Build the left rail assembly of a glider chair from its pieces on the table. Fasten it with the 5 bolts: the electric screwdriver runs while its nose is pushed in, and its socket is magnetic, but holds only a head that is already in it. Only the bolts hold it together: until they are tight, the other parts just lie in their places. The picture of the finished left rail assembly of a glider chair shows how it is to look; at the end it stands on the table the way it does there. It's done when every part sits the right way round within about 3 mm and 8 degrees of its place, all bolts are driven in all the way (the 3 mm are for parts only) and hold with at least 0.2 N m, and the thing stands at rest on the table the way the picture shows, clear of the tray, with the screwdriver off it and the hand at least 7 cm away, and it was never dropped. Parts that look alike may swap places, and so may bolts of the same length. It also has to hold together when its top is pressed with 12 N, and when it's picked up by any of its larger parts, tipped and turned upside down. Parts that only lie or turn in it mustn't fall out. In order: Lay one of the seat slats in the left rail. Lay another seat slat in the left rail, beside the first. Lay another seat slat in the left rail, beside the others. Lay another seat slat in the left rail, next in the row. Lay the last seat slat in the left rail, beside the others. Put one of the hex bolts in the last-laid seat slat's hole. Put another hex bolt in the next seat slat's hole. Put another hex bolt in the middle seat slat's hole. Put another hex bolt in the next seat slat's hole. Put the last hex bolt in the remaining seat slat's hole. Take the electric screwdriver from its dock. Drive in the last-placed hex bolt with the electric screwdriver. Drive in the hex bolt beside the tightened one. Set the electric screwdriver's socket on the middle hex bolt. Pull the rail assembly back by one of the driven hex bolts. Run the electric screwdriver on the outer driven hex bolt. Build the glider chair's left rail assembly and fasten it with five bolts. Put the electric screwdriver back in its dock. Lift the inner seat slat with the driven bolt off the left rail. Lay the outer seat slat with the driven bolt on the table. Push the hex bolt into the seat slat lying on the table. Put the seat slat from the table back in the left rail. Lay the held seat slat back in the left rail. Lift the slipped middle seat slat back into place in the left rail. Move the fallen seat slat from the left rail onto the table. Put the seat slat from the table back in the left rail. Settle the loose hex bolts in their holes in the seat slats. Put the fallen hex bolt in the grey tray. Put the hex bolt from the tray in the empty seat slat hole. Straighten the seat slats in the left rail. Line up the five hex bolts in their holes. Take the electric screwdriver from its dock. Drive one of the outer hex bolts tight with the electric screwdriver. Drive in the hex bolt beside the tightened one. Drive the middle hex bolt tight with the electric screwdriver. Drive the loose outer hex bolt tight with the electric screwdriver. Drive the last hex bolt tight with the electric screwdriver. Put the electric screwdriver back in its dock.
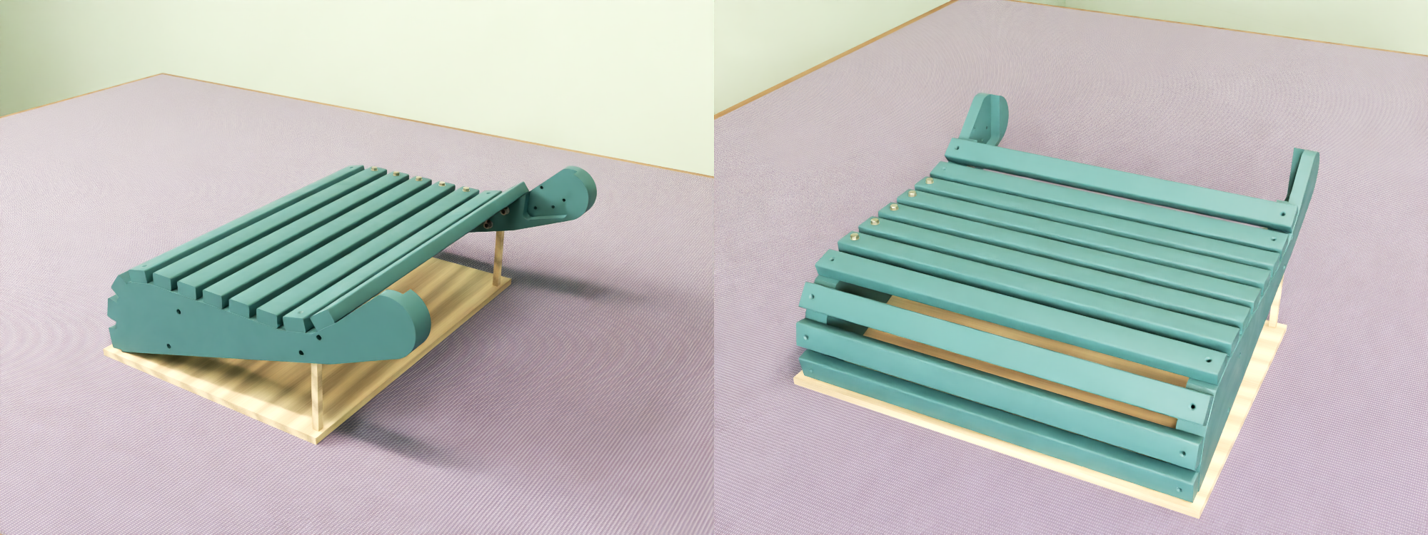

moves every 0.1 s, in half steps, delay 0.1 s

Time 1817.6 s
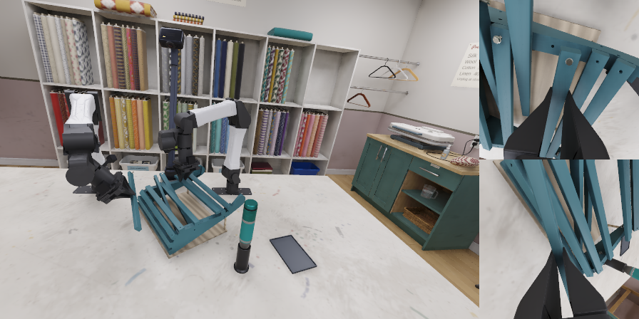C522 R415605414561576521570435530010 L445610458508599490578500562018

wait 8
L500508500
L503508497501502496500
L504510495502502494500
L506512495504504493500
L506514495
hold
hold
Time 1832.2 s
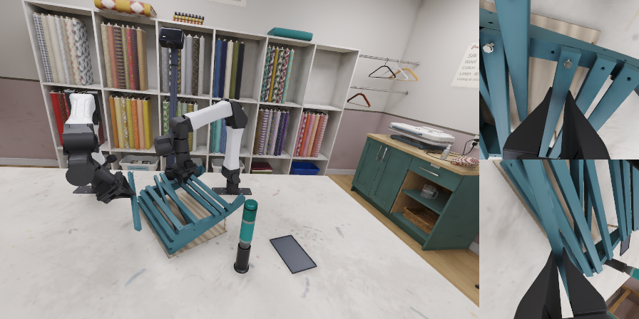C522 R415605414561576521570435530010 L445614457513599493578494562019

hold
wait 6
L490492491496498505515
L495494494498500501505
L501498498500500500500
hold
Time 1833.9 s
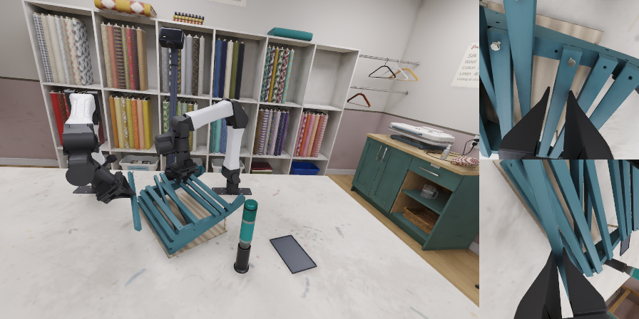C522 R415605414561576521570435530010 L444612457510599491578498562024

L507446504486500519500
L507460504
hold
hold
L503492503499500502500
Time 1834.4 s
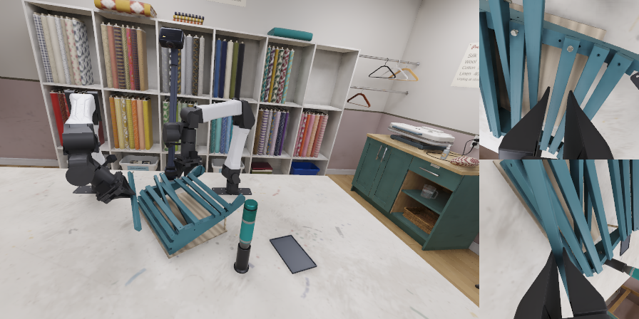C522 R415605414561576521570435530010 L445604457499599484578511562024

hold
hold
hold
hold
hold
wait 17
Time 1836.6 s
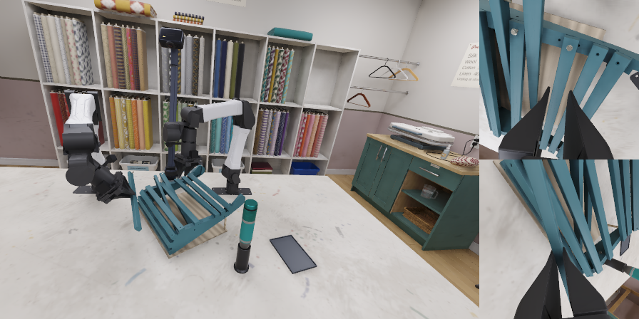C522 R415605414561576521570435530010 L445604457499599484578511562024

hold
hold
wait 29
R514492494500502494500
R532496482502504492500
R555496462501510488500
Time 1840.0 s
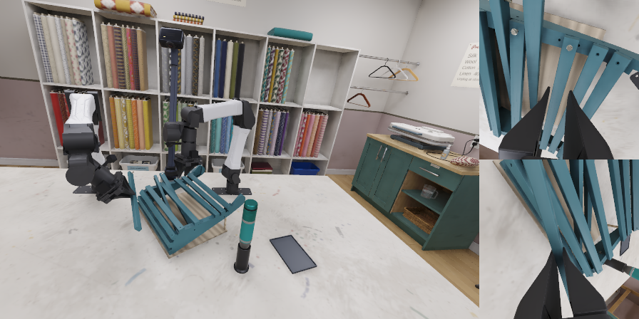C522 R415605414561576521570435530010 L445604457499599484578511562024

R583494437499518481500
R610490411496524472500 L498492493499502502492
R627480396494528463500 L489488480499506504500
R636470384493530454500 L481484457498514506500
R643460375492530450500 L479478429496524507500
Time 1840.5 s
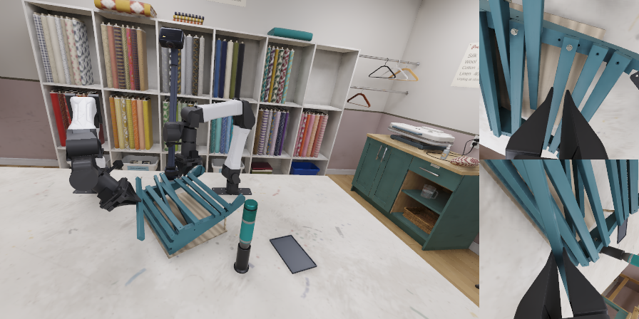C522 R425606406567573515569431524010 L445604457499599484578511562016

R644452372493528446500 L479474402494534507500
R642446371492526443500 L484474383490544507500
R636440371492524441500 L492472371486552506500
R632438372492522441500 L501472361484556506500
R625436374493518440500 L512474353480560505500
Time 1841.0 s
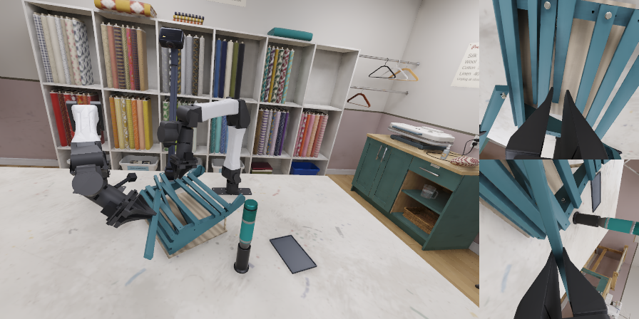C522 R444603387583556501555418517010 L444601441495598481585514551016

R618438376491516439500 L522478346479560502500
R609444378490516441500 L536482344477560500500
R599454377490518443500 L548486345476560497500
R591464381489520445500 L560488347474560495500
R584474385489522447500 L572490348473560492500
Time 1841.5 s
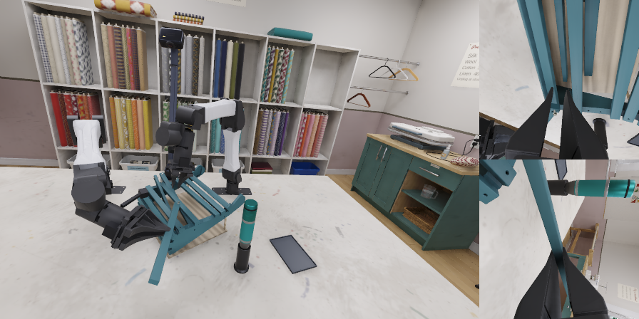C522 R460599367594533489535407515010 L449597417489596473594518527016

R575486395489522447500 L583494352472558490500
R566498403490524449500 L592498352470556487500
R555504414491524452500 L599500356471554485500
R543504431493520458500 L602500359472552483500
R529496450494516465500 L595498376473548484500
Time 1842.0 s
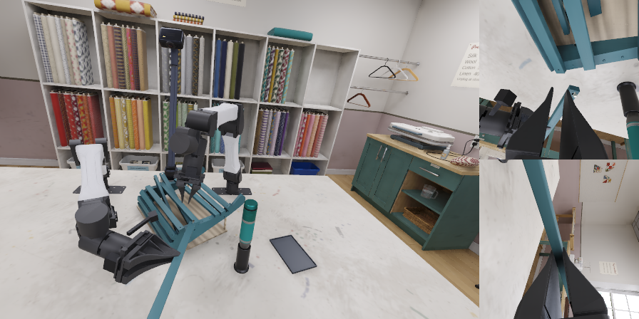C522 R470603351597512477515402513010 L464597394487592464599515503016

R520484466 L579496396477542487500
L556496425483534489500
hold
R510466493 L513498470
hold
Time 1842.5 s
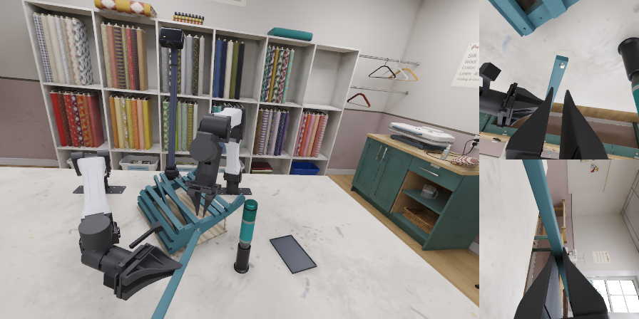C522 R472604346596503472507401513010 L476596381488590457599507485016

L498502485496508501500
hold
hold
hold
hold
hold
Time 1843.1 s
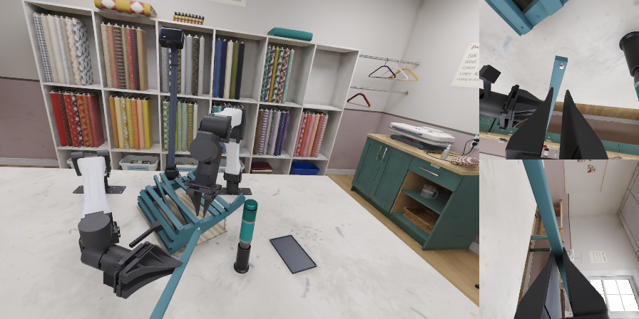C522 R472603346596501472505401514010 L477596380487589457598506482016

hold
hold
hold
hold
hold
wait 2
